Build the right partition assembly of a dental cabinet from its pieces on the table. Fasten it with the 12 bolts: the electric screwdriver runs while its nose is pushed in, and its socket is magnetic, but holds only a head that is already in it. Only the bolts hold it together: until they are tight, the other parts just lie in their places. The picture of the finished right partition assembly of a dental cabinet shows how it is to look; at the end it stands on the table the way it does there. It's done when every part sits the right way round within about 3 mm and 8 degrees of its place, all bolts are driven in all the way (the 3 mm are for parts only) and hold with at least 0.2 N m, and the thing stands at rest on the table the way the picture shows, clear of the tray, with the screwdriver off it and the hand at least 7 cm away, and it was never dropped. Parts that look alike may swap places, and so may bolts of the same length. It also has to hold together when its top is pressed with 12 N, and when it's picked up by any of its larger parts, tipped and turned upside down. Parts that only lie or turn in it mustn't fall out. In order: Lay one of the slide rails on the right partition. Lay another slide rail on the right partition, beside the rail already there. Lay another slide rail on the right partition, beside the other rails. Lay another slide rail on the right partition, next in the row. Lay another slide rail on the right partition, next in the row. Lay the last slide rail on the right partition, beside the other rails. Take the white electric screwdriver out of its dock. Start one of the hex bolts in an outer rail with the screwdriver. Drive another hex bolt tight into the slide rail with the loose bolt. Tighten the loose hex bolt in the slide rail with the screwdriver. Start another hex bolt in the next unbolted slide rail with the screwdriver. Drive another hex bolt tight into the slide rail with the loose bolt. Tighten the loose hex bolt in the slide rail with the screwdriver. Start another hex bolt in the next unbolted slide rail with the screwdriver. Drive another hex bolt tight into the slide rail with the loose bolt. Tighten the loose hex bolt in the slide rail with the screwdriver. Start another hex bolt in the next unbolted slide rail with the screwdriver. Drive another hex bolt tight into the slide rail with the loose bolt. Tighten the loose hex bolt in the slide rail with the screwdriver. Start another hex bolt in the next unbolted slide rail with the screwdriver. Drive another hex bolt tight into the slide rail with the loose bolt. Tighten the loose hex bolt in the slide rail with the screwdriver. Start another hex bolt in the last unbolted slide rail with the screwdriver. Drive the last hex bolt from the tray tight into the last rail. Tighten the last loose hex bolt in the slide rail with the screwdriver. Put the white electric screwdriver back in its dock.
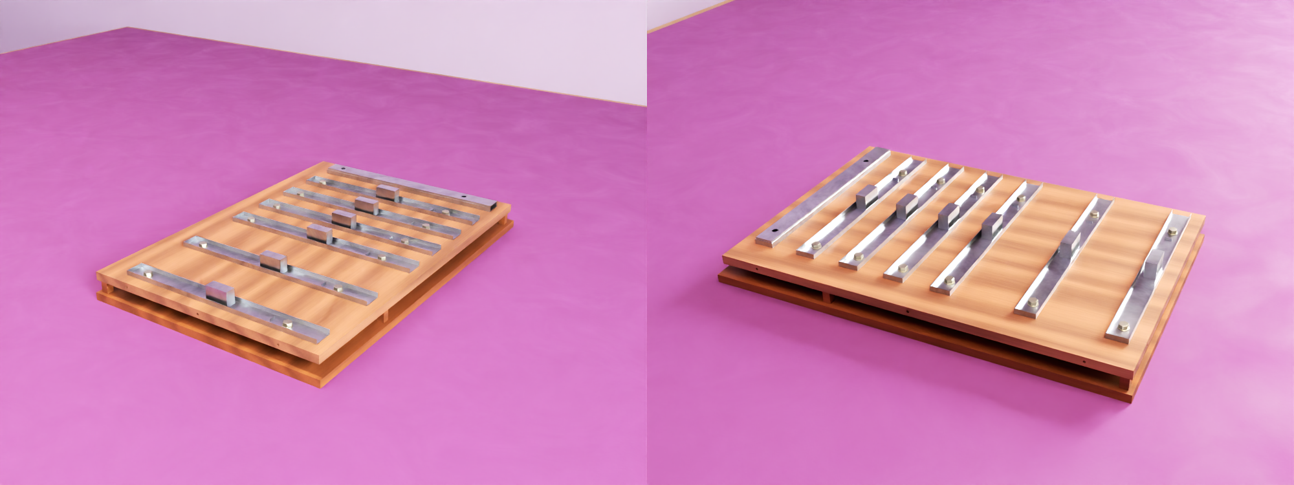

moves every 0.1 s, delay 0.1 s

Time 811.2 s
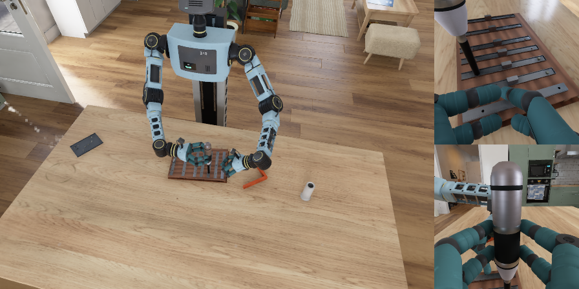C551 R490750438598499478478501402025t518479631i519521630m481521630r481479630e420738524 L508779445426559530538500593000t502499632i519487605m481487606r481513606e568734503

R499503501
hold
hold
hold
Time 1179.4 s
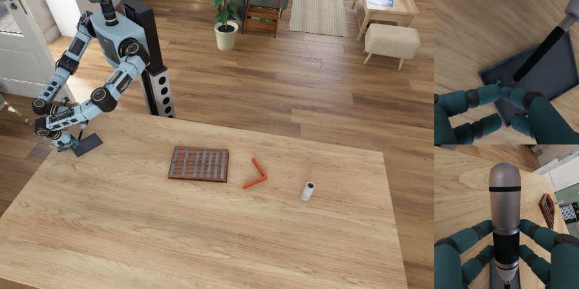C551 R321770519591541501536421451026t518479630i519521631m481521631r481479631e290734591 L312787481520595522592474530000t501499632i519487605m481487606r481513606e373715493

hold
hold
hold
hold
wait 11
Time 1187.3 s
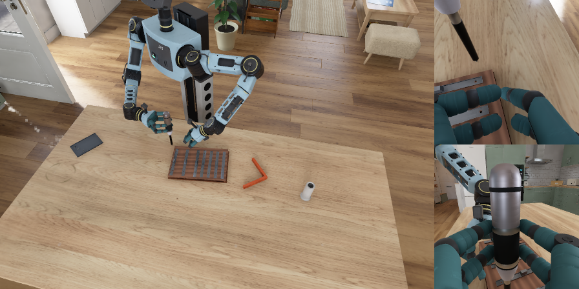C551 R445740477589499454454500411026t518478630i519520631m481521631r481479631e380747578 L466773481435572525536500593000t501499632i519487605m481487606r481513606e541683510

Ri499468483m499468484r499532484 B480531500
Ri499468483m499468484r499532484 B485523500
Ri499468483m499468484r499532484 B491514500
Ri499468483m499468484r499532484
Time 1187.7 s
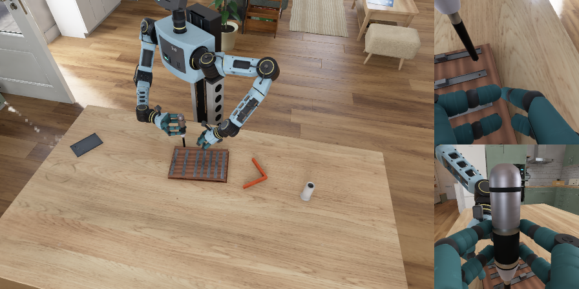C551 R460741473589499454454500411026t518478630i519520631m481521631r481479631e397747574 L480773478435572525536500593000t501499632i519487605m481487606r481513606e557683506

Ri499468483m499468484r499532484
Ri499468483m499468484r499532484
Ri499468483m499468484r499532484
Ri499468483m499468484r499532484
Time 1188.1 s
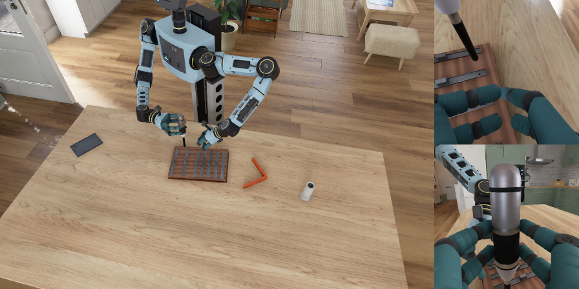C551 R459740473589499454454500411026t518478630i519520631m481521631r481479631e398747574 L480773478436572525537500593000t501499632i519487605m481487606r481513606e559683506

Ri499468483m499468484r499532484
Ri499468483m499468484r499532484
Ri499468483m499468484r499532484
Ri499468483m499468484r499532484
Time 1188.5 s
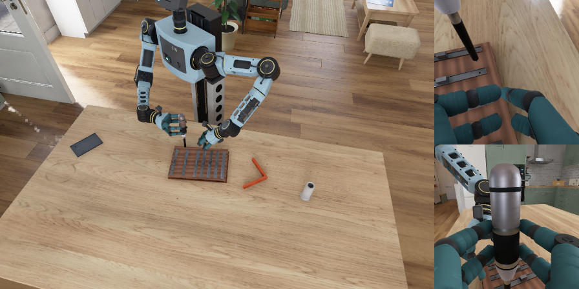C551 R460740473589499454454500411026t518478630i519520631m481521631r481479631e398747574 L480773478436572525536500593000t501499632i519487605m481487606r481513606e559683506

Ri499468483m499468484r499532484
Rt501521492i499468483m499468484r499532484
Ri499468483m499468484r499532484
Ri499468483m499468484r499532484
Ri499468483m499468484r499532484
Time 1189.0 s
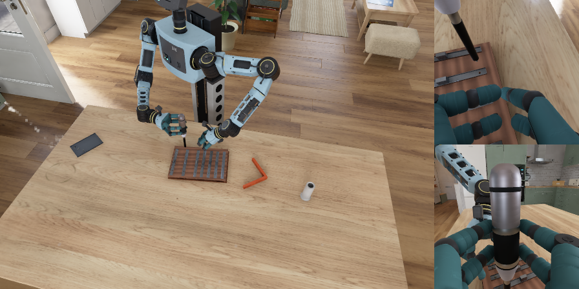C551 R460740473589499454454500411026t519479630i519520631m481521631r481479631e398747574 L480773478436572525536500593000t501499632i519487605m481487606r481513606e559683506

Ri499468483m499468484r499532484
Ri499468483m499468484r499532484
Ri499468483m499468484r499532484
Ri499468483m499468484r499532484
Ri499468483m499468484r499532484
Ri499468483m499468484r499532484
Ri499468483m499468484r499532484
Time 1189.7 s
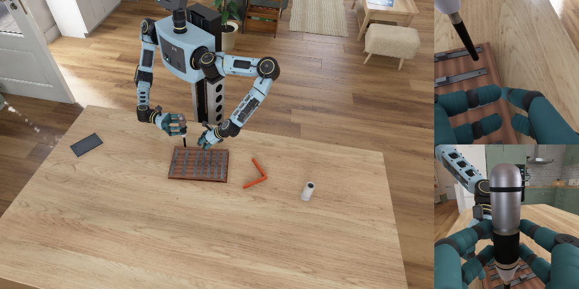C551 R460740473589499454454500411026t519479630i519521631m481521631r481479631e398747574 L480773478436572525536500593000t501499632i519487605m481487606r481513606e559683506

Ri499468483m499468484r499532484
Ri499468483m499468485r499533484
Ri499468483m499468485r499533484
Ri499468483m499468485r499532484
Ri499468483m499468484r499532484
Ri499468483m499468484r499532484
